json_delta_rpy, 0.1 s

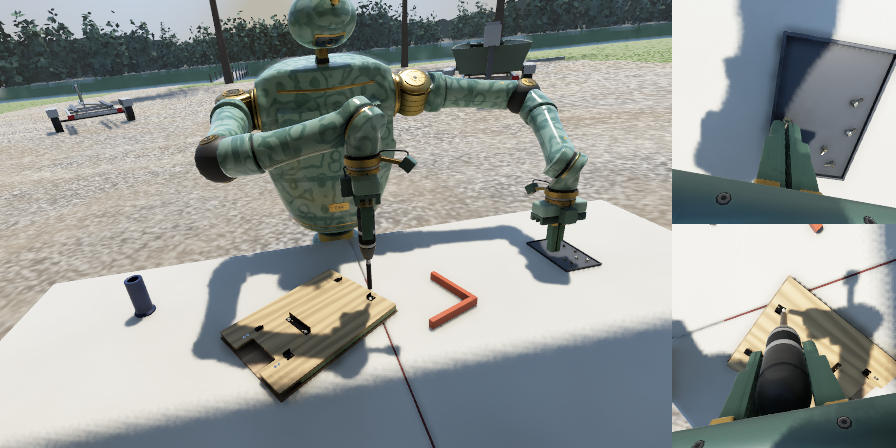R 482 9 200, 0 -1 -100, 99 -11 1, 35. L 413 501 34, 7 0 -100, 3 100 0, 2. Base. Camera 1126 -124 534, -89 10 -44, 15 98 -9

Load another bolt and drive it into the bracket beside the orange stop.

{"right": {"grip": 0.00}, "left": {"position": {"x": -2.5, "y": -15.1, "z": 3.2}, "rotation": {"roll": -0.4, "pitch": 2.4, "yaw": 3.0}, "grip": 0.00}}
